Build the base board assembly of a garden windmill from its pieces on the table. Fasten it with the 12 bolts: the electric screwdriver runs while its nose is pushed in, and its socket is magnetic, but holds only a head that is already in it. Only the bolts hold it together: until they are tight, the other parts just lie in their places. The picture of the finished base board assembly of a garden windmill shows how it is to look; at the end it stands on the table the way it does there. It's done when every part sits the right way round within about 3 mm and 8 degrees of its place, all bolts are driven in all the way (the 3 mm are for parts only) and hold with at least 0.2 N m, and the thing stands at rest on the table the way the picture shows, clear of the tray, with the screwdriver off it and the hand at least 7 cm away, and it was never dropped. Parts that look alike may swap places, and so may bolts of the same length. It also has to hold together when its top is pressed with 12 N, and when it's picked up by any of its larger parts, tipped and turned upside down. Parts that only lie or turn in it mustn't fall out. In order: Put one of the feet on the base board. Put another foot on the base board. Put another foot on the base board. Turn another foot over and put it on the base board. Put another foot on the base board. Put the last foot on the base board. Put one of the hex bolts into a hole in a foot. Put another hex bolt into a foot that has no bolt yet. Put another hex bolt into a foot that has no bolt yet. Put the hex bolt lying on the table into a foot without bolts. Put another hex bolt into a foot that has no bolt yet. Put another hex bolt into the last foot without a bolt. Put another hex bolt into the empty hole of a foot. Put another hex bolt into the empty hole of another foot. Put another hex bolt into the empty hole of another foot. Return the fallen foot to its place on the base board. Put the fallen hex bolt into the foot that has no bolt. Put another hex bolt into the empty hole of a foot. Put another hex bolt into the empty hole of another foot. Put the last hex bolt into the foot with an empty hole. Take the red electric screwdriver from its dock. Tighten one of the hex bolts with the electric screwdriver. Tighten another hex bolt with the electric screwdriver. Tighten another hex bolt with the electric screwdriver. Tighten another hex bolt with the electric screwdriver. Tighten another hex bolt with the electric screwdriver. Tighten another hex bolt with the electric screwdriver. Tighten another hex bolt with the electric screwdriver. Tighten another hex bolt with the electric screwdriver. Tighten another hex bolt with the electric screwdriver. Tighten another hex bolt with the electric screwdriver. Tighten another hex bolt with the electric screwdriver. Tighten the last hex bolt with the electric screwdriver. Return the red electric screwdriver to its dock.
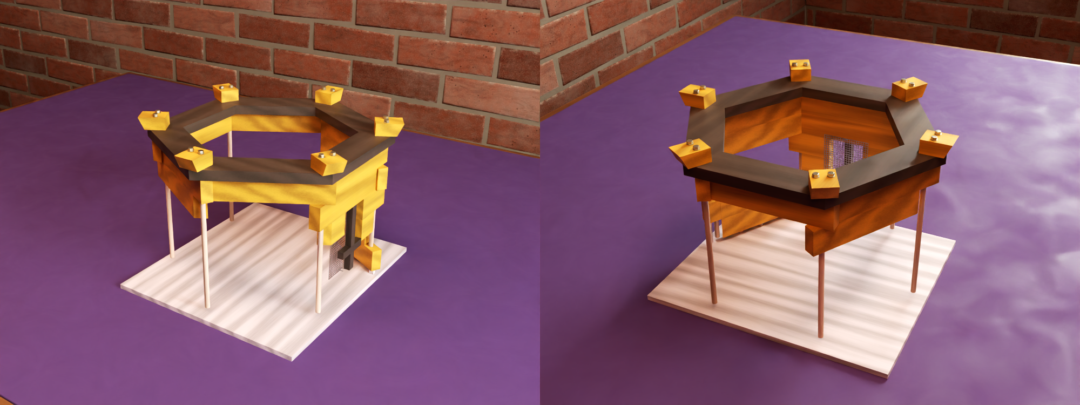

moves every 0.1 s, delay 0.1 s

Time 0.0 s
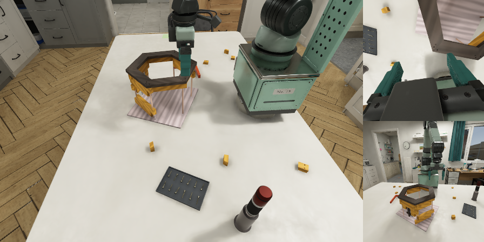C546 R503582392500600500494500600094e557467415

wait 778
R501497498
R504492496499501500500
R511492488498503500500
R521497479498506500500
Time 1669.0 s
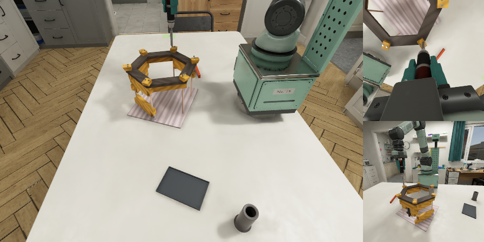C546 R490560459499600500425500567030e560465439

R501500500
R501501500
hold
hold
R500499500
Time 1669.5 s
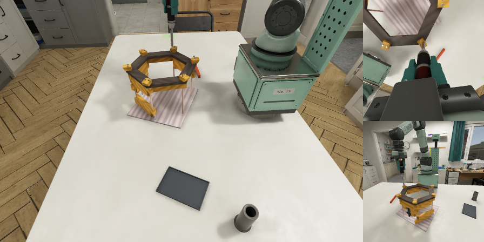C546 R490561459499600500425500567030e560465439

hold
hold
hold
hold
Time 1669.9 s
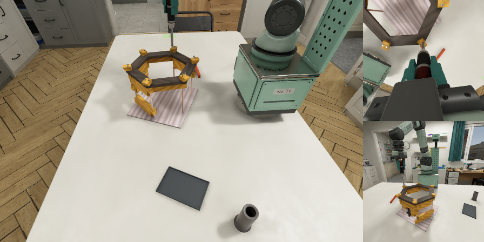C546 R490561459499600500425500567030e560465439

hold
hold
hold
hold
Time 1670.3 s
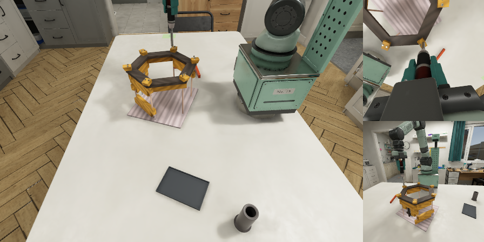C546 R490561459499600500425500567030e561465439

hold
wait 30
R500501500
R500504500
R500505500
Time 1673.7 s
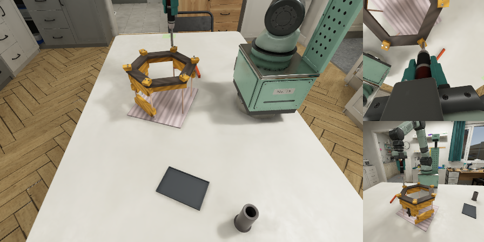C546 R490561459499600500425500567030e560465439

R500505500
R500505500
hold
hold
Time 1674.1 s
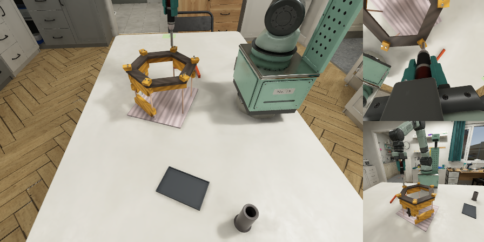C546 R490562459499600499425500567030e560466439

hold
R500504500
hold
hold
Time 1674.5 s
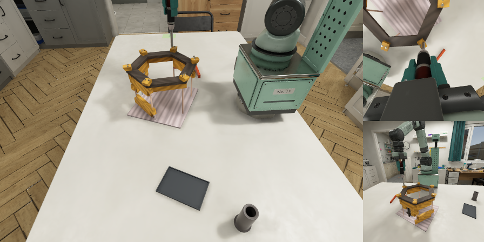C546 R490562459499600499425500567030e560466439

R501504500
hold
R500504500
R500504500
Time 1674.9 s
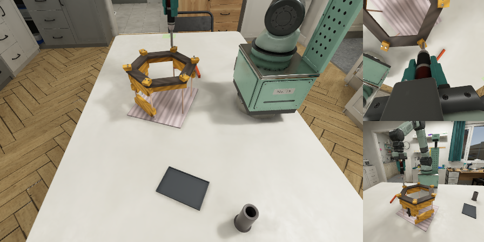C546 R490562459499600499425500567030e560466439

hold
R501504500
hold
R500504500
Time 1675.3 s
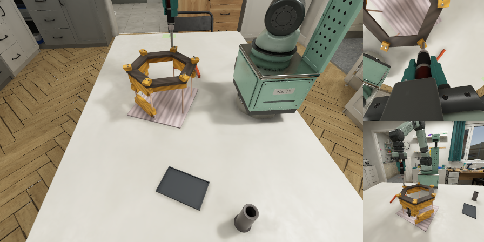C546 R490562459499600499425500566030e560466439

hold
R500504500
hold
R501504500
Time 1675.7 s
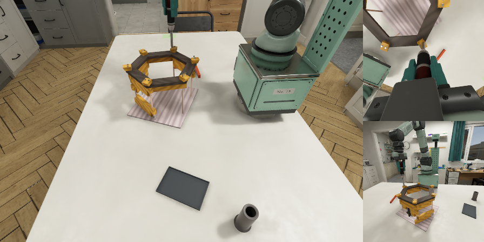C546 R490563459500600499425500567030e559466439

hold
R500504500
R500504500
hold
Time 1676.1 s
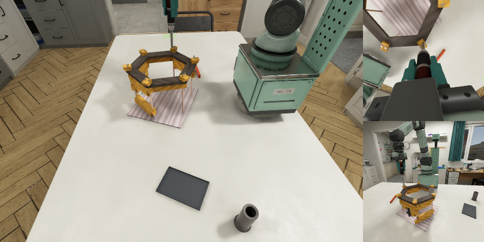C546 R490563459500600499425500567030e559466439

R501504500
hold
hold
R500504500
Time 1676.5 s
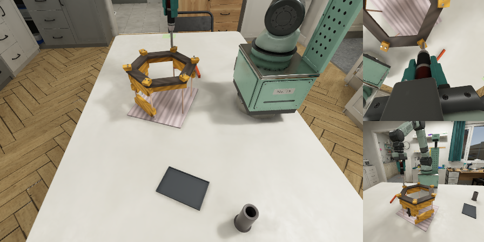C546 R490563459499600499425500567030e560466439

hold
hold
R501504500
hold
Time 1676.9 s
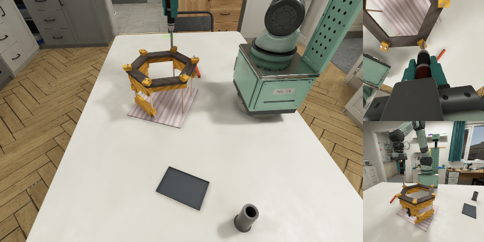C546 R490563459499600499425500567030e559466440

R500504500
hold
hold
R501504500
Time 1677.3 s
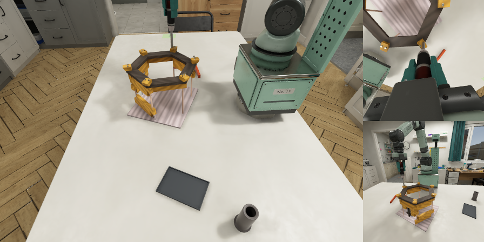C546 R490563459500600499425500567030e559466440

hold
hold
R500504500
hold
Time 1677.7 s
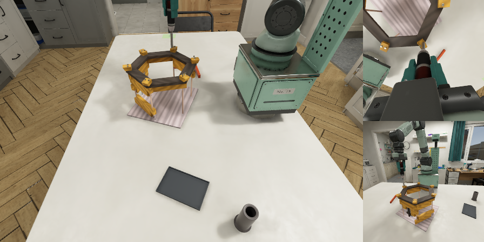C546 R490563459499600499425500567030e559466440

hold
hold
R501504500
hold
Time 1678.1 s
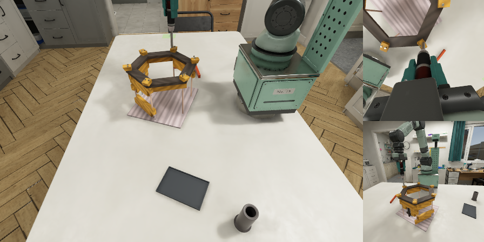C546 R490563459499600499425500567030e559466440

R500504500
hold
hold
R501504500
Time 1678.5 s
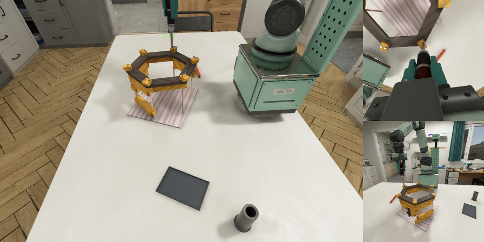C546 R490564459500600500425500566030e559466440

hold
hold
hold
hold
